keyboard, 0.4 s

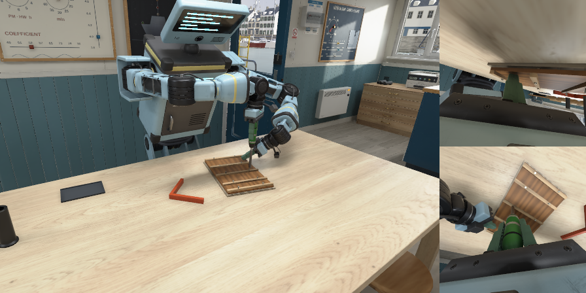R 152 375 1084, 0 100 0, -43 0 -90, 30. L 137 531 1207, -76 63 14, -18 0 -98, 0. Base. Camera 1321, 1 37 93, 100 -3 0

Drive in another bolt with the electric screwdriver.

R> f1 s2 x29
